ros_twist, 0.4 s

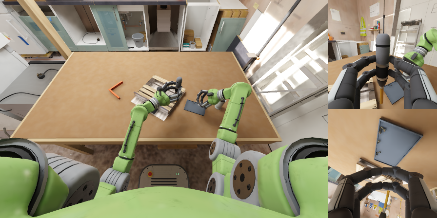R 549 -232 849, 32 55 -77, -94 13 -31, 0, tips 18 -6 129, 18 5 129, -18 7 130, -18 -7 130. L 539 -76 984, 65 -76 0, -76 -65 0, 22, tips 18 20 145, 18 -19 145, -18 -19 146, -18 20 146. Base. Head 0 58. Camera 101 0 1460, 53 0 -85, 0 -100 0

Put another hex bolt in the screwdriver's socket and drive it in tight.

right_twist: {linear: {x: 0.019, y: 0.033, z: 0.086}, angular: {x: 1.14, y: -0.15, z: -0.32}}
right_gripper: {position: 0.000}
right_thumb: {thumb_x: 0.000, thumb_y: 0.000, thumb_z: 0.000}
right_index: {index_x: 0.000, index_y: 0.000, index_z: 0.000}
right_middle: {middle_x: 0.000, middle_y: 0.000, middle_z: 0.000}
right_ring: {ring_x: 0.000, ring_y: 0.000, ring_z: 0.000}
left_twist: {linear: {x: 0.020, y: -0.157, z: 0.159}, angular: {x: -0.01, y: 0.00, z: 0.03}}
left_gripper: {position: 0.007}
left_thumb: {thumb_x: 0.000, thumb_y: 0.000, thumb_z: 0.000}
left_index: {index_x: 0.000, index_y: 0.000, index_z: 0.000}
left_middle: {middle_x: 0.000, middle_y: 0.000, middle_z: 0.000}
left_ring: {ring_x: 0.000, ring_y: 0.000, ring_z: 0.000}
cmd_vel: {linear: {x: 0.000, y: 0.000}, angular: {z: 0.000}}
head: {pan: 0.00, tilt: 0.00}
